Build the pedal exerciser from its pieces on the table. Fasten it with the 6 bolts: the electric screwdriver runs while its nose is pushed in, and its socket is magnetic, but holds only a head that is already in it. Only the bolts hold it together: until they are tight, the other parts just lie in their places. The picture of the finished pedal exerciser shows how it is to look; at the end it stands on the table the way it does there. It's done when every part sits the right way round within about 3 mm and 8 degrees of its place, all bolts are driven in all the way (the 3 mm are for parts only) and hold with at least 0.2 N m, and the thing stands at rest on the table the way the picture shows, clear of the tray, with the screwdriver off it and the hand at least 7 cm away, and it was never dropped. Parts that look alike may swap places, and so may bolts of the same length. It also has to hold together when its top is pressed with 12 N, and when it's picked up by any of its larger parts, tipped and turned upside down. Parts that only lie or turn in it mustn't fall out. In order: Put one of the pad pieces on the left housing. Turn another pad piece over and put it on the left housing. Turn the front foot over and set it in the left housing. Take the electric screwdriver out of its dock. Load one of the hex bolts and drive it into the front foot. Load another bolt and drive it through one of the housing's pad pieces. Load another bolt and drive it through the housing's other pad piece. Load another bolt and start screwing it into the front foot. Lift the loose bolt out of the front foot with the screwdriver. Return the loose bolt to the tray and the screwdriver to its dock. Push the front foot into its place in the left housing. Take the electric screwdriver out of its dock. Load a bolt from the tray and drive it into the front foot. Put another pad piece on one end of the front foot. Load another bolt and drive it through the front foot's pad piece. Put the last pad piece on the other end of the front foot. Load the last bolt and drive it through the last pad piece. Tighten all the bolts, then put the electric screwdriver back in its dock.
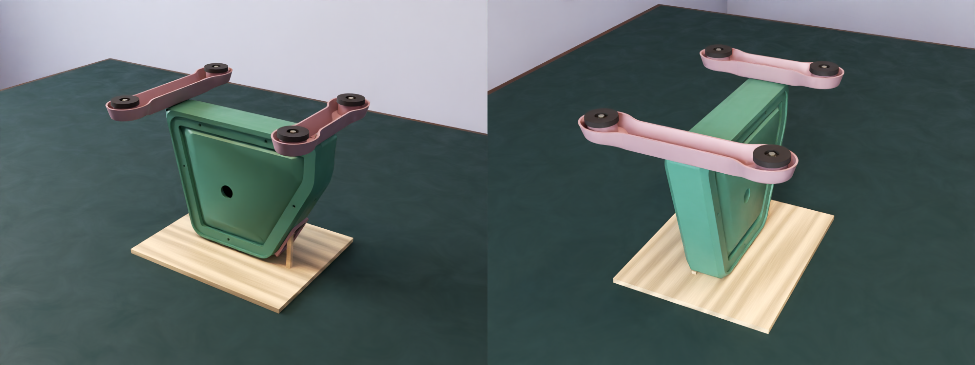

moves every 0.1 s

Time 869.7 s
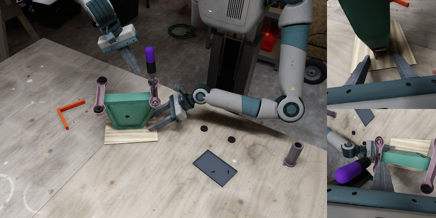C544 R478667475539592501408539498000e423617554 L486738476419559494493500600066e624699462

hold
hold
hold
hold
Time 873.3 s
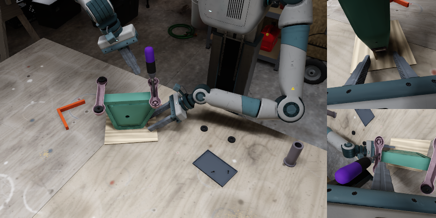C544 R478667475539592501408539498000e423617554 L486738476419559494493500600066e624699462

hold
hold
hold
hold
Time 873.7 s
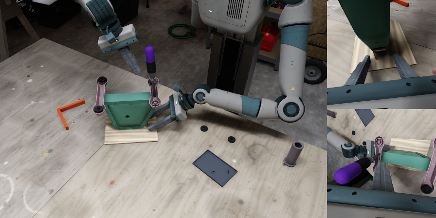C544 R478667475539592501408539498000e423617554 L486738476419559494493500600066e624699462

hold
hold
hold
hold
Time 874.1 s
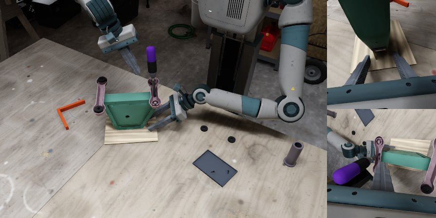C544 R478667475539592501408539498000e423617554 L486738476419559494493500600066e624699462

hold
hold
hold
hold
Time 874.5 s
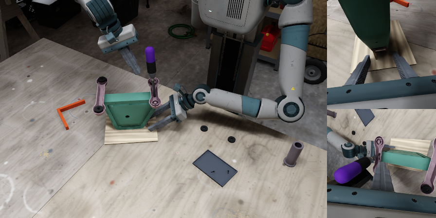C544 R478667475539592501408539498000e423617554 L486738476419559494493500600066e624699462

hold
hold
hold
hold
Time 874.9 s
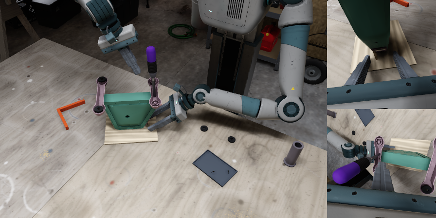C544 R478667475539592501408539498000e423617554 L486738476419559494493500600066e624699462

hold
hold
hold
hold
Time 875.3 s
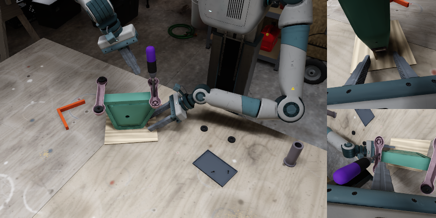C544 R478667475539592501408539498000e423617554 L486738476419559494493500600066e624699462

hold
hold
hold
hold
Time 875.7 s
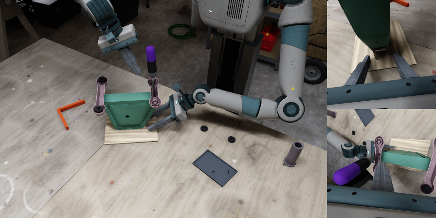C544 R478667475539592501408539498000e423617554 L486738476419559494493500600066e624699462

hold
hold
hold
hold
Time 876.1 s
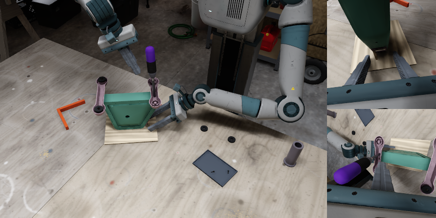C544 R478667475539592501408539498000e423617554 L486738476419559494493500600066e624699462

hold
hold
hold
hold
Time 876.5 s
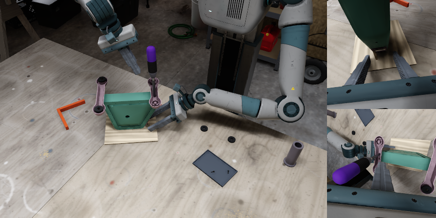C544 R478667475539592501408539498000e423617554 L486738476419559494493500600066e624699462

hold
hold
hold
hold
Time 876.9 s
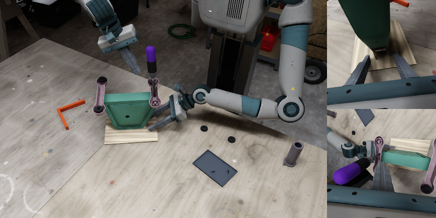C544 R478667475539592501408539498000e423617554 L486738476419559494493500600066e624699462

L501502501
L501504501e500505506
L501507501e501510513
L501511500
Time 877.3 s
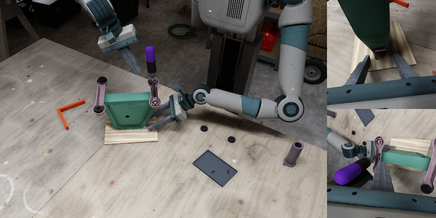C544 R478667475539592501408539498000e423617554 L486738476419558494493500600066e624700463

L502514500e501511514
L503517499
L503519500
hold
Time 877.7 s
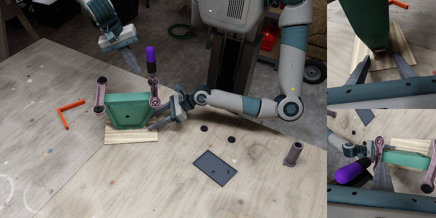C544 R479667475539592500408539498000e423617554 L486738477417556494493500600066e625703467

hold
hold
hold
hold
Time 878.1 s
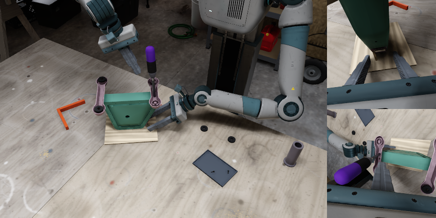C544 R479667475539592501408539498000e423618554 L486738477417555494493500600066e625703467

hold
hold
hold
hold
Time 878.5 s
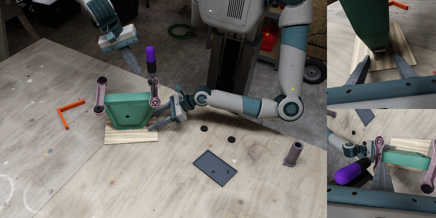C544 R479667475539592501408539498000e423618554 L486738477417555494493500600066e625703467

hold
hold
hold
L504521500
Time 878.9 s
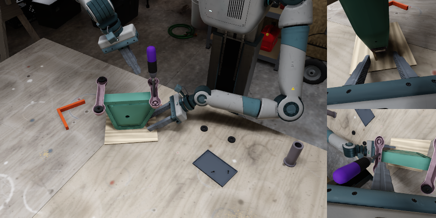C544 R479667475539592500408539498000e423618554 L486738477417555494493500600066e625703467

L504523500
L504524499e497503505
L505526499
L505528499
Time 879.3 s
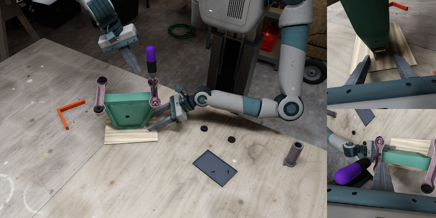C544 R479667475539592500408539498000e423617554 L485738476416554494493500600066e626704468

L505530500
hold
hold
hold
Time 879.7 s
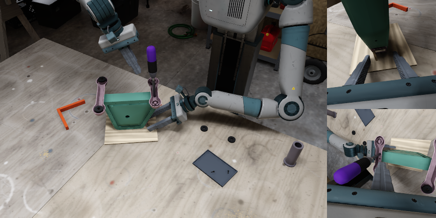C544 R479667475539592500408539498000e423617553 L485738476415553494493500600066e626704469

hold
hold
hold
hold
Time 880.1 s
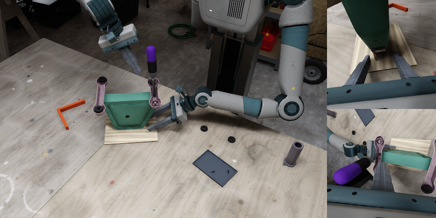C544 R479667475539592500408539498000e423618553 L485738476415553494493500600066e626704469

hold
hold
hold
hold
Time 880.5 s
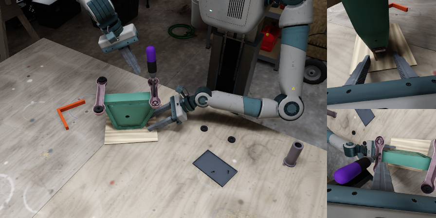C544 R479667475539592500408539498000e423618553 L485738476415553494493500600066e626704469

hold
R497496500
R495492500
R492483500
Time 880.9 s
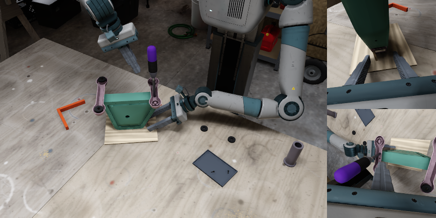C544 R478666475539592500408539498000e423617554 L485738476415553494493500600066e626704469

R490475501
R487469501
R484465500
R483463499
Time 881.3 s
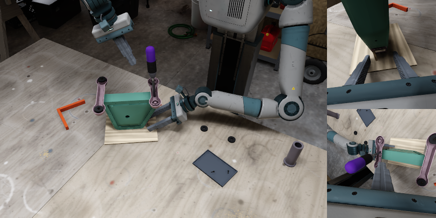C544 R474656476539592500408539498000e423613554 L485738476415553494493500600066e626704469

R483463499
R484463500e502479499
R485463499501500500540 Le495502503
R490467498500500502540
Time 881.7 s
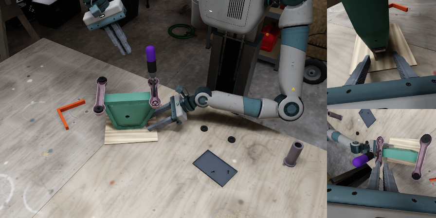C544 R470646476539592500408539498009e423607554 L485738476415553494493500600066e626705469

R497473498500499505540
R508483498499499509540
R518492497499498513540
R527498497499498516522
